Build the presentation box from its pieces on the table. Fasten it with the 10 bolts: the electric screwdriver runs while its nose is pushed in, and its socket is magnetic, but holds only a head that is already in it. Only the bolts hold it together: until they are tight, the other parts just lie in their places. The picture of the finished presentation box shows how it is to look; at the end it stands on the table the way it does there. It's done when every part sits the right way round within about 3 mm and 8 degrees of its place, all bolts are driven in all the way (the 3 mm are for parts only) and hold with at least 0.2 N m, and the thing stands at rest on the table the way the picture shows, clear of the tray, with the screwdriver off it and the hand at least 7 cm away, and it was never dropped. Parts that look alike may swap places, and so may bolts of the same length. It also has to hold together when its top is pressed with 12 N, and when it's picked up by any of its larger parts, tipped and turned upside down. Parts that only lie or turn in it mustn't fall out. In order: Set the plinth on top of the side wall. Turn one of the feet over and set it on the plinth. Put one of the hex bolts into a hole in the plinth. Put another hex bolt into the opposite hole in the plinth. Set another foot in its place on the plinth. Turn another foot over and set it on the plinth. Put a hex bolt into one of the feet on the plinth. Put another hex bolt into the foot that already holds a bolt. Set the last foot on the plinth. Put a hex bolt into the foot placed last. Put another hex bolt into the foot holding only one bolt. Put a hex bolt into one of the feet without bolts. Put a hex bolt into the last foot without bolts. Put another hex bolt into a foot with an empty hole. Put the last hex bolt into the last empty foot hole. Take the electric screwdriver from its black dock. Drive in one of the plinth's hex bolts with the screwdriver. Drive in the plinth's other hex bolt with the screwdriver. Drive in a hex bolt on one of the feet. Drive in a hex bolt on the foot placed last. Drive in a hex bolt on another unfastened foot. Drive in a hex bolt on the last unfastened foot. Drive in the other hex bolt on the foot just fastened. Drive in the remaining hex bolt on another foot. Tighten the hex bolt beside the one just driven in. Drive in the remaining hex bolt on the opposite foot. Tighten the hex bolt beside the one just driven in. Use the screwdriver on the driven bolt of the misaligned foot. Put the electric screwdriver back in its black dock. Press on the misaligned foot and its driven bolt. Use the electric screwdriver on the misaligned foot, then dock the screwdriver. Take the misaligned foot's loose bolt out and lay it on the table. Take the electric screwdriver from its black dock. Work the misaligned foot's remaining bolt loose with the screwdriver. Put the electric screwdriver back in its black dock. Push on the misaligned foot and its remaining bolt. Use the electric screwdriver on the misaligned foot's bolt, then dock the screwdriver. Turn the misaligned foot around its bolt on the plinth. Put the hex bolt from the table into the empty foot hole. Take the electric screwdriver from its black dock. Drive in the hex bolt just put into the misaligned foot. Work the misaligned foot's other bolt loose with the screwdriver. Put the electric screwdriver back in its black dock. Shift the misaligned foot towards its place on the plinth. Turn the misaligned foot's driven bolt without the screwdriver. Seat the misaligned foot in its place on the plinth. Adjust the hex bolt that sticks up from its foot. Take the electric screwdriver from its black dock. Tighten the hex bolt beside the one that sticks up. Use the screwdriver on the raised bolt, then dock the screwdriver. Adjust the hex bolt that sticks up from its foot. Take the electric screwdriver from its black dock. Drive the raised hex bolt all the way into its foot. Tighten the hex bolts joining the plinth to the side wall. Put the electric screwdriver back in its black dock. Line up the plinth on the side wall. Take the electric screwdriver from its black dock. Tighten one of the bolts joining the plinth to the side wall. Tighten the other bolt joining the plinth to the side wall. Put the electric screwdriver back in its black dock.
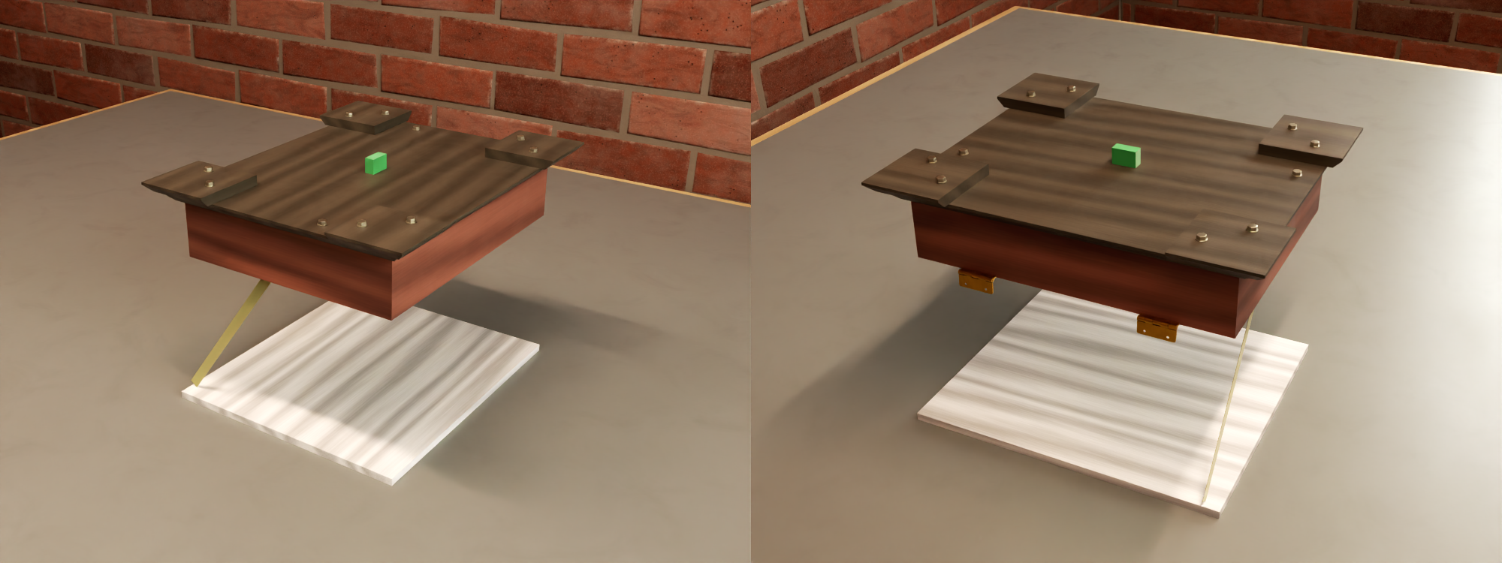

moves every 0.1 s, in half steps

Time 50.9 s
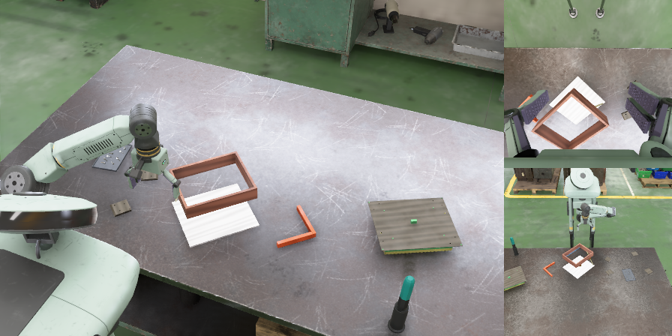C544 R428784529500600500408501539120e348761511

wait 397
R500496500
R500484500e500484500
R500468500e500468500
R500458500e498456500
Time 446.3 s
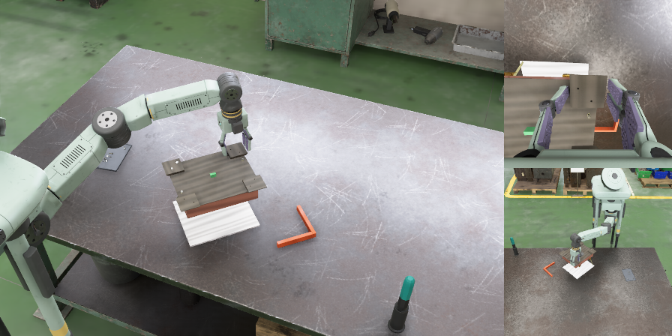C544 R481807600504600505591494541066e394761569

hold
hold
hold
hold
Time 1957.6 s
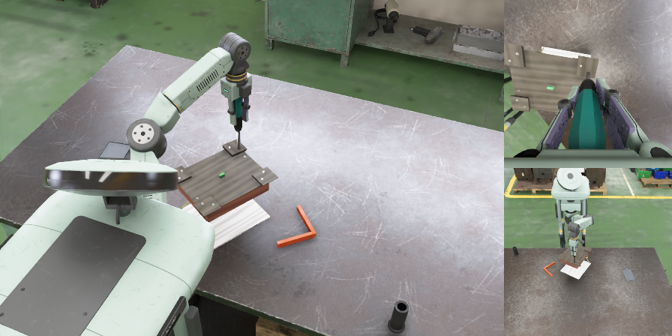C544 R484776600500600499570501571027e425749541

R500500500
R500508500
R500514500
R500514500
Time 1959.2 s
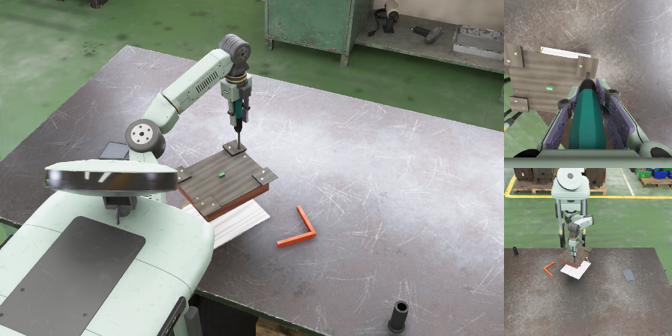C544 R484777600500600499570500571027e424749541

R500508502
R500500502
R500492500
R500494500
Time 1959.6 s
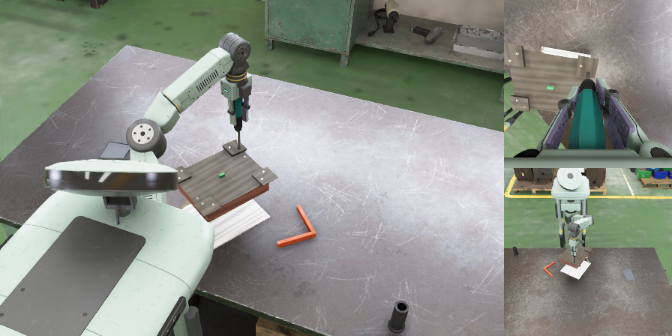C544 R484776600500600499570501571027e425749541

R500498500
hold
hold
hold
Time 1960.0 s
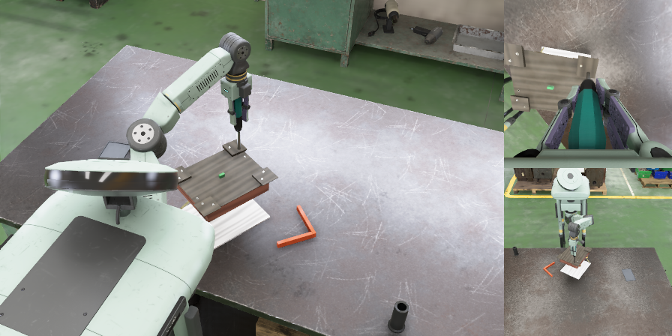C544 R484776600500600499570501571027e425749541

hold
hold
hold
hold
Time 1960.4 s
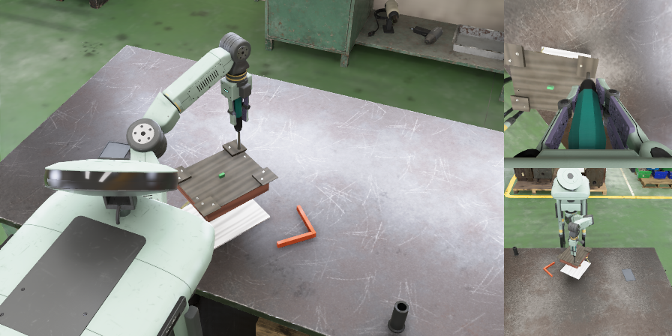C544 R484776600500600499570501571027e425748541

hold
hold
hold
hold
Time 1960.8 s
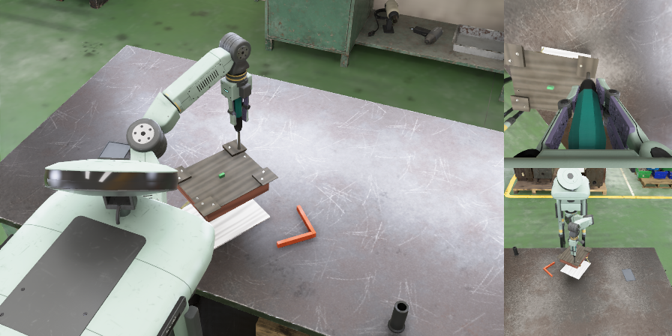C544 R484776600500600499570501571027e425748541

hold
hold
hold
hold
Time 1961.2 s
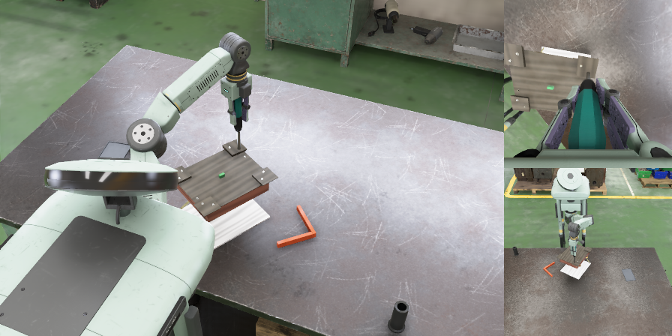C544 R484776600500600499570501571027e425748541

hold
hold
hold
hold
